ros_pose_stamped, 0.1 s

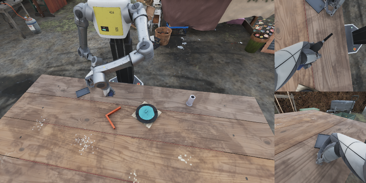R 483 -125 23, 43 29 -85, 51 -86 -3, 0, tips 19 45 122, 20 56 124, 7 48 68, -11 47 60. L 563 131 109, -49 62 -62, -17 63 76, 0, tips 24 -80 122, 25 -82 100, 6 -52 84, -12 -40 78. Base. Camera 1152 409 870, -62 -12 -78, -16 99 -2
right_pose: {position: {x: 0.4829, y: -0.1253, z: 0.0228}, orientation: {x: -0.929, y: -0.251, z: -0.256, w: 0.088}}
right_gripper: {position: 0.0000}
right_thumb: {thumb_x: 0.0188, thumb_y: 0.0452, thumb_z: 0.1224}
right_index: {index_x: 0.0195, index_y: 0.0565, index_z: 0.1237}
right_middle: {middle_x: 0.0065, middle_y: 0.0483, middle_z: 0.0677}
right_ring: {ring_x: -0.0108, ring_y: 0.0471, ring_z: 0.0602}
left_pose: {position: {x: 0.5631, y: 0.1308, z: 0.1088}, orientation: {x: 0.181, y: -0.881, z: -0.391, w: 0.197}}
left_gripper: {position: 0.0000}
left_thumb: {thumb_x: 0.0245, thumb_y: -0.0801, thumb_z: 0.1220}
left_index: {index_x: 0.0252, index_y: -0.0823, index_z: 0.1003}
left_middle: {middle_x: 0.0060, middle_y: -0.0520, middle_z: 0.0836}
left_ring: {ring_x: -0.0120, ring_y: -0.0399, ring_z: 0.0780}
base: {forward: 0.0000, left: 0.0000, turn_left: 0.000}

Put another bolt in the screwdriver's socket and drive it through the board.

right_pose: {position: {x: 0.4830, y: -0.1252, z: 0.0223}, orientation: {x: -0.925, y: -0.247, z: -0.275, w: 0.089}}
right_thumb: {thumb_x: 0.0197, thumb_y: 0.0519, thumb_z: 0.1197}
right_index: {index_x: 0.0207, index_y: 0.0523, index_z: 0.1219}
right_middle: {middle_x: 0.0070, middle_y: 0.0483, middle_z: 0.0681}
right_ring: {ring_x: -0.0107, ring_y: 0.0471, ring_z: 0.0602}
left_pose: {position: {x: 0.5649, y: 0.1252, z: 0.1217}, orientation: {x: 0.181, y: -0.882, z: -0.389, w: 0.196}}
left_thumb: {thumb_x: 0.0281, thumb_y: -0.0958, thumb_z: 0.1092}
left_index: {index_x: 0.0246, index_y: -0.0769, index_z: 0.0990}
left_middle: {middle_x: 0.0058, middle_y: -0.0512, middle_z: 0.0788}
left_ring: {ring_x: -0.0125, ring_y: -0.0417, ring_z: 0.0726}
base: {forward: 0.0000, left: -0.0001, turn_left: 0.000}
